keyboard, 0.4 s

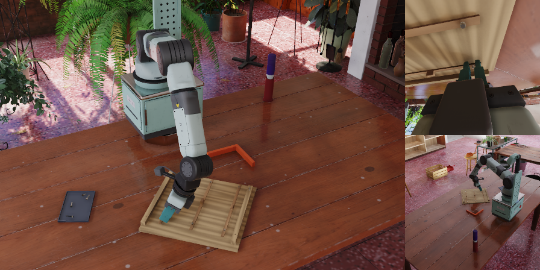R -98 1037 1165, -42 90 9, -24 -1 -97, 14. Camera 1068, 1 54 84, 100 -2 0

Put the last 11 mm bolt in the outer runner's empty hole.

> a31 r31 w14 k1 q7 l6
